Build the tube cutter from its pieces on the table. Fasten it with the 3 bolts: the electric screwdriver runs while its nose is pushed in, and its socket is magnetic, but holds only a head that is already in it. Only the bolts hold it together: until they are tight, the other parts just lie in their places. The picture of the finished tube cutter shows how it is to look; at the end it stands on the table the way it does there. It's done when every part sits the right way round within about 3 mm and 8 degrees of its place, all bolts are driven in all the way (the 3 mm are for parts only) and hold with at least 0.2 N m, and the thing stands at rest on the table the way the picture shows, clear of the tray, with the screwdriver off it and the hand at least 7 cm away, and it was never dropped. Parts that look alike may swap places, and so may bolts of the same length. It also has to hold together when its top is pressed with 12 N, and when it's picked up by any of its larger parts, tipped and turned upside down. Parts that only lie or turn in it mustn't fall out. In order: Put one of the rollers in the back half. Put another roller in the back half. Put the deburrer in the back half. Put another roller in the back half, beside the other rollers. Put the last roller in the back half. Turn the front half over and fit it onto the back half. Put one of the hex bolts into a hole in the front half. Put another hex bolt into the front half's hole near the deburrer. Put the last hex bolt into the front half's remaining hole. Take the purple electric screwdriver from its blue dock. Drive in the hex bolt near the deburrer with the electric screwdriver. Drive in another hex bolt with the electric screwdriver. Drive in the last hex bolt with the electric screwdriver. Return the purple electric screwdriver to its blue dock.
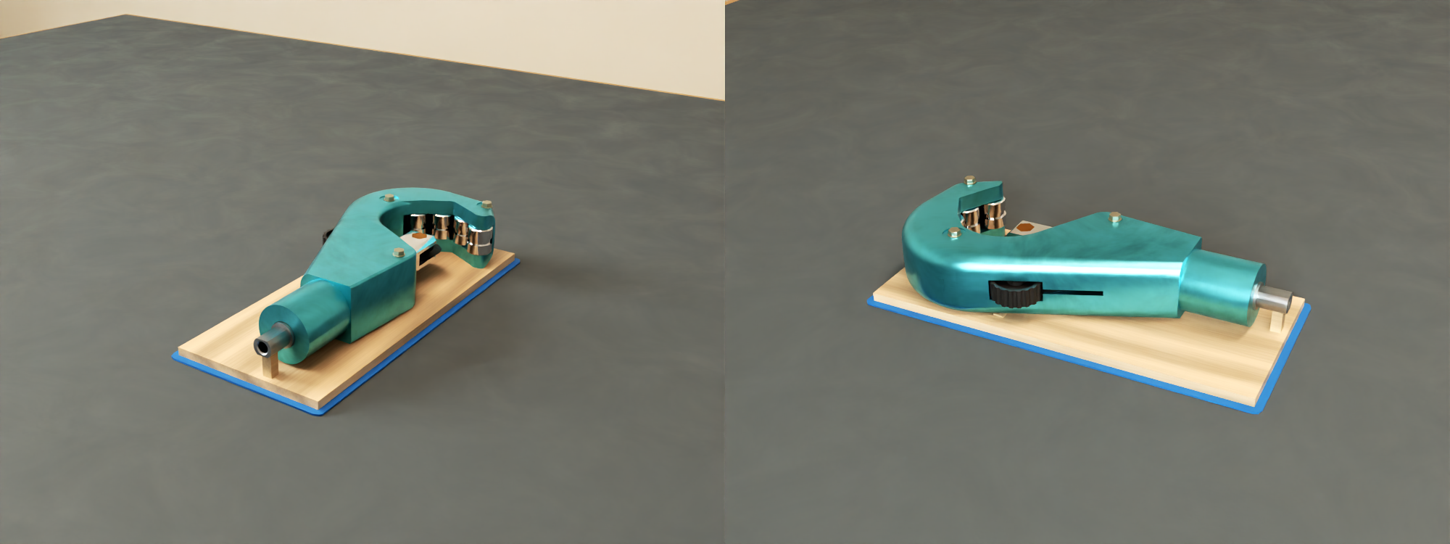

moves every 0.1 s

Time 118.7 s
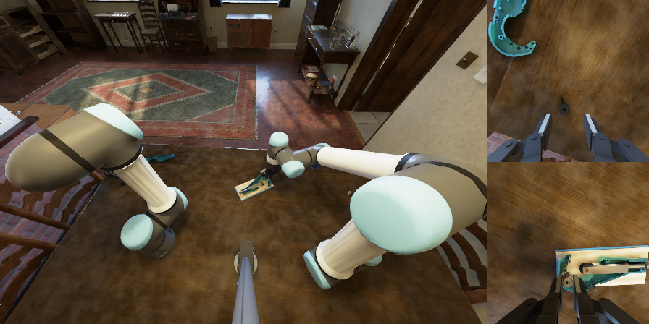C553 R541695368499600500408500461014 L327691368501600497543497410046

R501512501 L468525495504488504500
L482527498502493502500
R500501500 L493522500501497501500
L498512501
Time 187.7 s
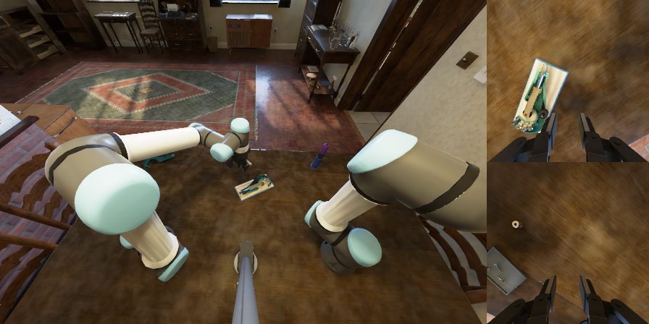C553 R662689364499600501416499445034 L501681375500600500424500565032

R555502496499505499500
R555501496499505499500
R555502496500505499500
R549512497500504499500
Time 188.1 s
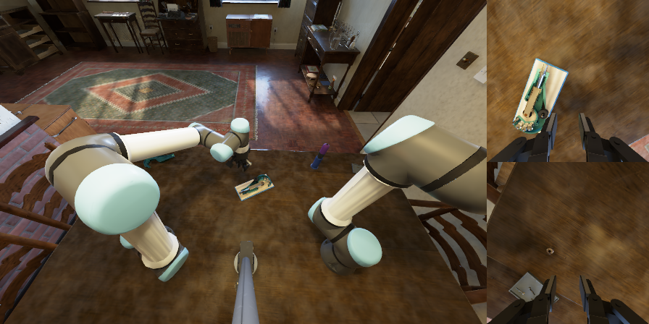C553 R689690362499600500412499453034 L501681375501600500424500565032

R540525497500503499500
R523528498500502499500
R510524499
R503514500
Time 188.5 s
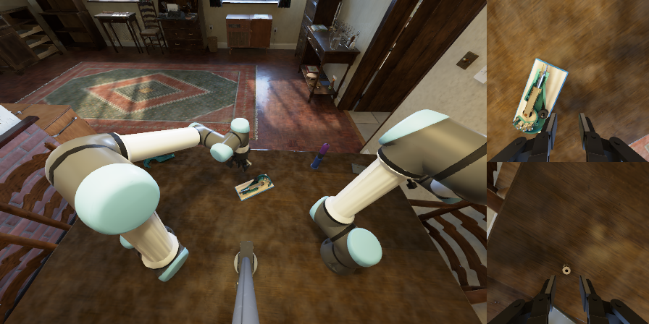C553 R698700361499600500411499455034 L501681375500600500424500565032

hold
hold
hold
hold
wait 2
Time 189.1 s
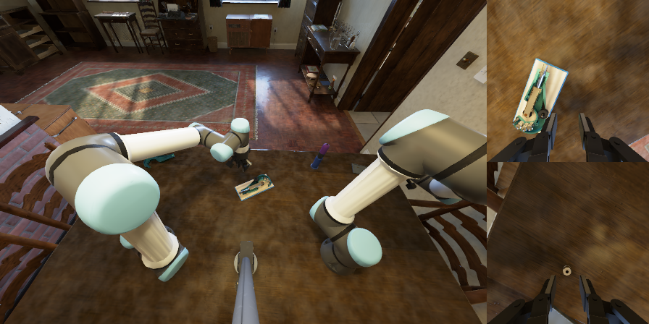C553 R698701361500600500411500455034 L501681375500600500424500565032

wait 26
R500501500500500500491
R500505501
R501509501
R501513501
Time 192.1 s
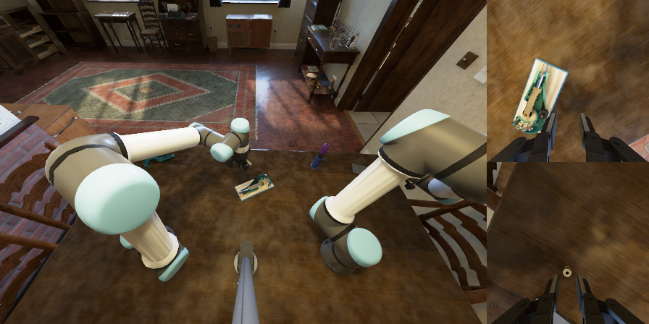C553 R698703362500600500411500455025 L501681375500600500424500565032

R502515501
R501514500
R500510500
R499505500
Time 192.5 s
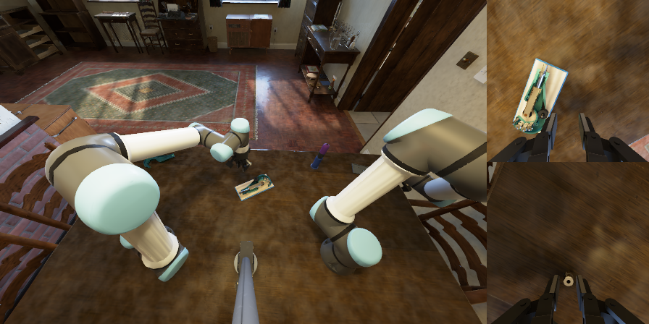C553 R699709362499600500411500455025 L501681375500600500424500565032

hold
hold
R500500500500500500475
hold
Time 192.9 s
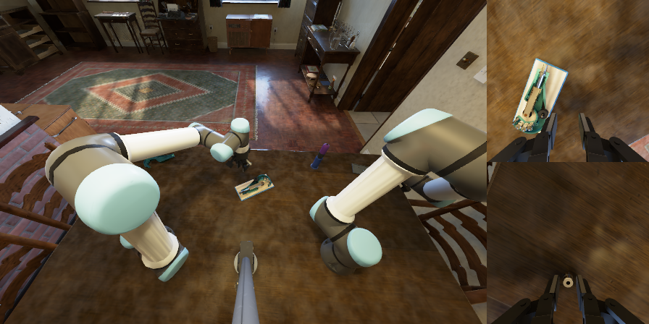C553 R698709362500600500411500455018 L501681375500600500424500565032

hold
hold
hold
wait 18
R500497500 L498500501500500500540
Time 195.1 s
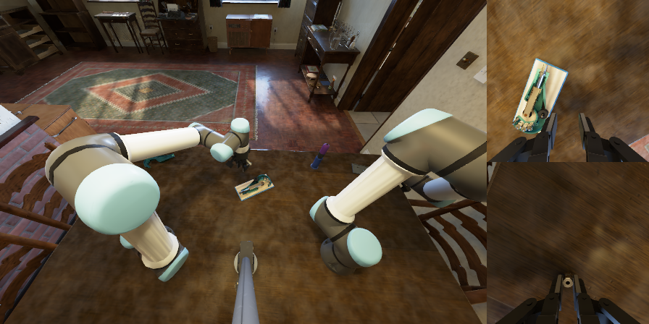C553 R698709362500600500411500455014 L501681375500600500424500565032

R500488500 L491501502500501500540
R497478501500501500500 L482502505500503500532
R487468502500502500500 L472502509500505500500
R473466501500503500500 L463502512500506500500
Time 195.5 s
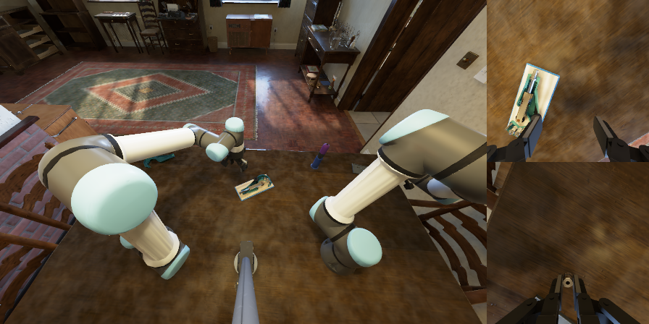C553 R696700362500600501410500456014 L493682377500600500427500568072

R459478500499504500500 L459503512500507500500
R450490501499504500500 L457504512500507501500
R447496502500505501500 L457503513501507501500
R447496503500505501500 L456502514501508500500
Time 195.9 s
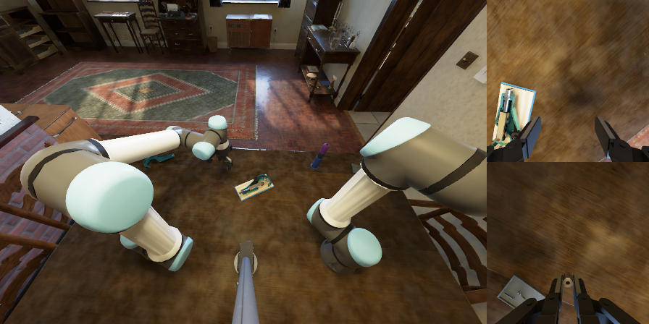C553 R678694362501600500408501461014 L477683382500600500433500575075

R447497504500505501500 L456502513500508501500
R448497504500505501500 L458502512500507501500
R449498501500505501500 L458501512500507501500
R450498499500505501500 L457501512500507501500
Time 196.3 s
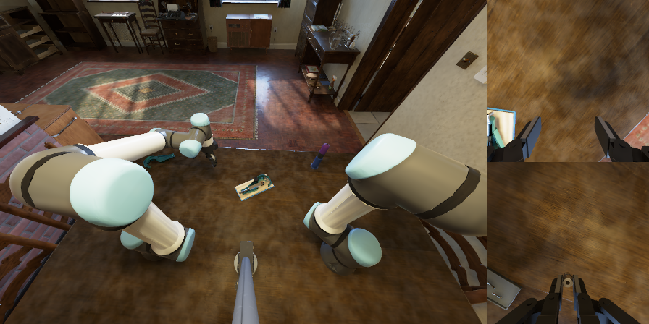C553 R652693363501600500405501470014 L455684388500600500444500583075

R449499501500505501500 L458501512500507501500
R450499504500505501500 L460501513500507501500
R448499503500505501500 L457502514500507501500
R445499501500505501500 L455502515500507501500
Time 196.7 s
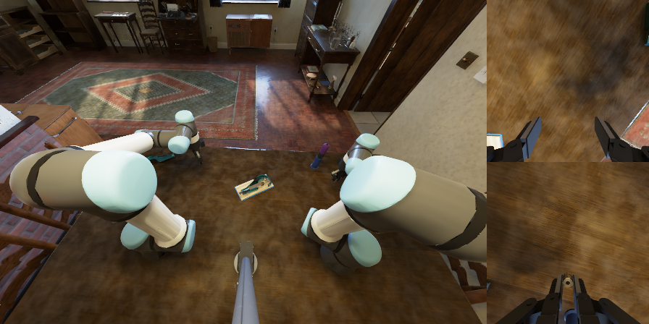C553 R630692364501600500403501477014 L437685393500600500453500589075

R444498500501505501500 L454502515500507501500
R444497499501505501500 L454502514501507501500
R445498499500505501500 L457502513501507501500
R446499500500505502500 L459503512500508501500
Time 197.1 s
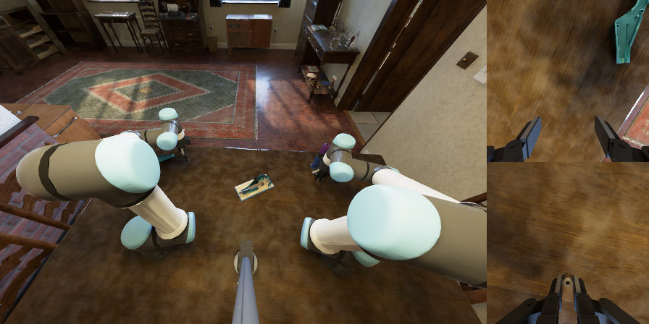C553 R605691363501600500401501485014 L416686399500600500464500593075

R448498501500505502500 L458503511500508501500
R449497502500505501500 L456502512500507500500
R448497503500505501500 L456502513500507500500
R447496504500505502500 L457502513500507501500
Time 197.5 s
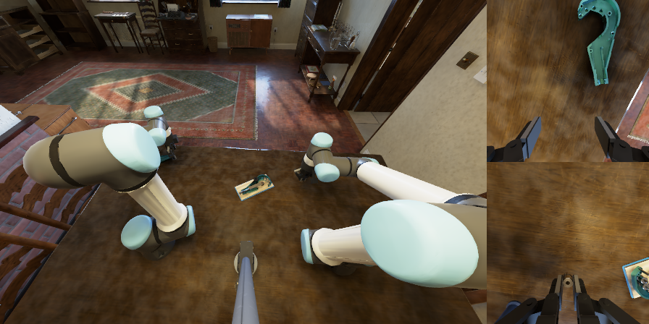C553 R582690363501600500400501493014 L397687404500600500475500597075

R445496504500505502500 L457502514500507501500
R445497503501505501500 L459504514500507501500
R447498502501505501500 L459506513501507501500
R449501502500505502500 L460509512501507501500
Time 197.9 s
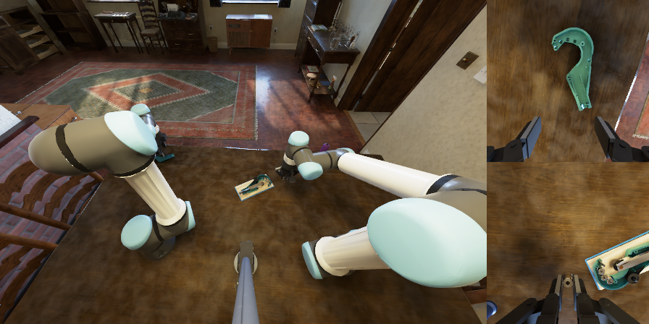C553 R558689364501600500400501501014 L378688410499600500486500599075

R451508503500505502500 L468518510500506500500
R460514504500504501500 L480524507500504500500
R477519503 L490523503
R491519503 L498516501
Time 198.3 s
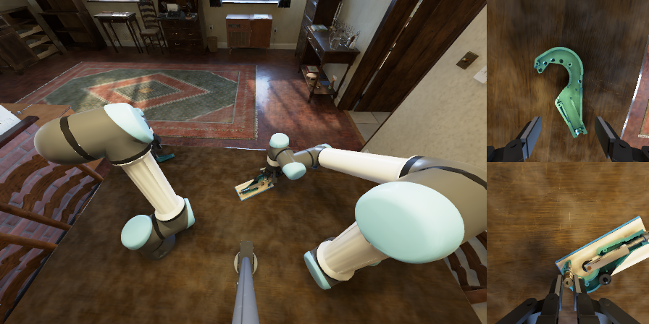C553 R542694365501600500400501507014 L368697413500600499492501600075

R498511502 L501508500
hold
L500500500
hold
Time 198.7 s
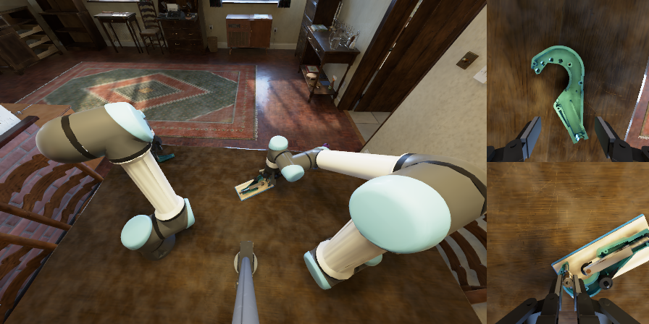C553 R541697365500600500400500506014 L368699413499600500492500600075

hold
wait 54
R500501500
R500503499
R501505498
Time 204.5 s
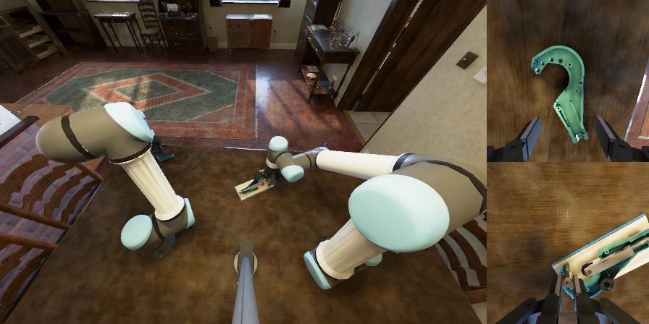C553 R541698365500600500400500506014 L368699413499600500492500600075

R501505498
R501505499
R500504500
R500503500
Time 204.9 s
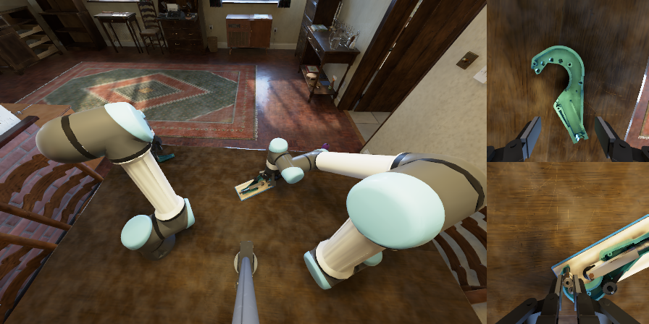C553 R542700365500600500400500506014 L368699413499600500492500600075

R500502500
R500503500
R500504500
R500505500
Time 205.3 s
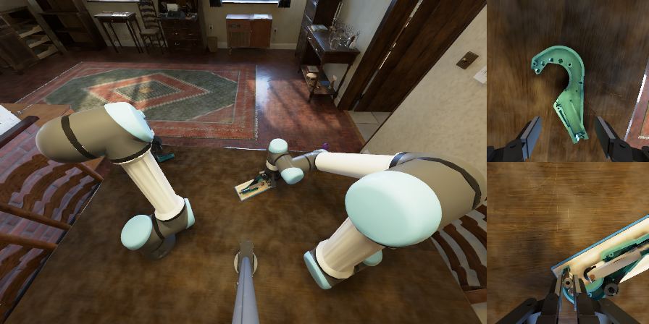C553 R542701365500600500400500506014 L368699413499600500492500600075

R500506500
R500506500
R500506500
R500505500
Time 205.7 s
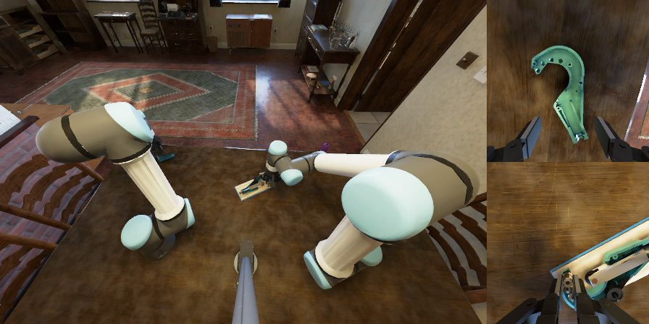C553 R542704365500600500400500506014 L368699413499600500492500600075

R500505500
R500505500
R500504500
hold
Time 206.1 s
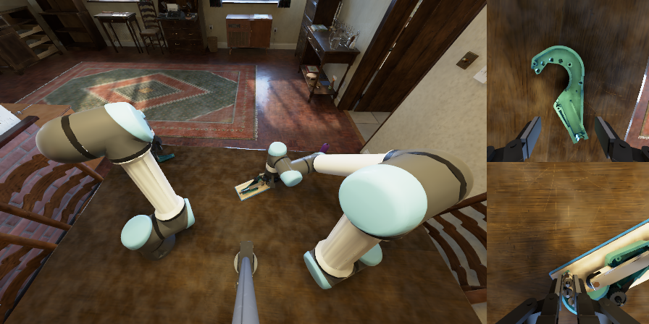C553 R542706365500600500400500506014 L368699413499600500492500600075

R500501500
hold
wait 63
R500500500500501500515
R500500500500501500505
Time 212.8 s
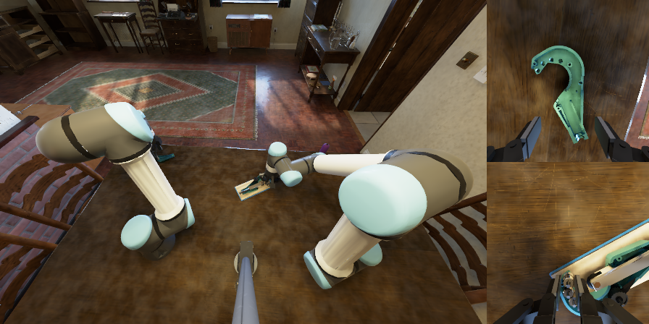C553 R542706365500600500400500507031 L368699413499600500492500600075

hold
hold
R500496500 L500503500500500500492
R500487500 L499511501
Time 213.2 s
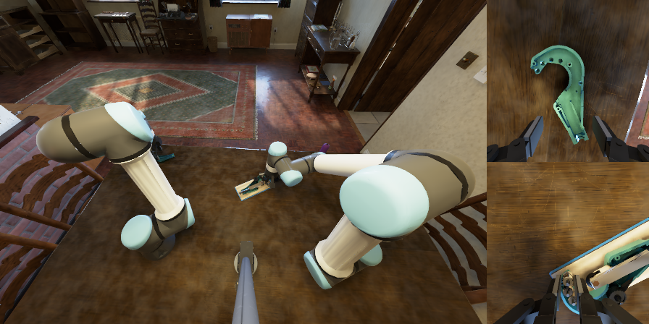C553 R542704365500600500400500507020 L368700413499600500492500600066

R500476500 L498518501
R500466500 L499521501
R501465500 L501520501
R500471500 L501516501
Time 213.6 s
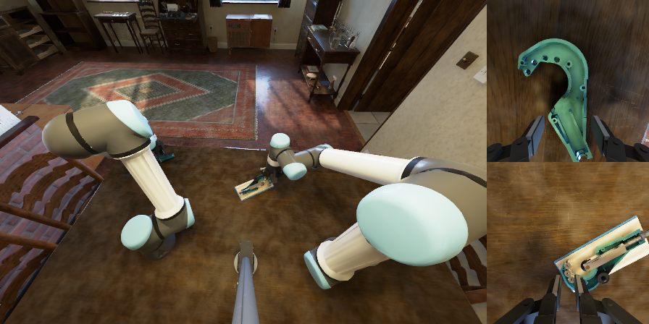C553 R542692365500600500400500507020 L368708414499600500492500600067

R500481500 L500511500
R500492500 L499505500
hold
L500500500
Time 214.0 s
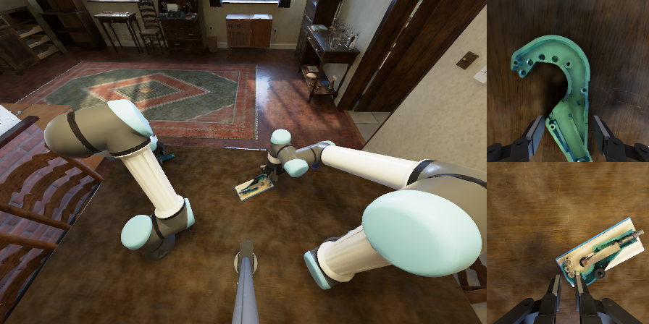C553 R542687365500600500400500507020 L368711414499600500492500600067

L500500500500500500460
L500500500500500500460
L500500500500500500460
L500501500500500500490
L500500500500500500490
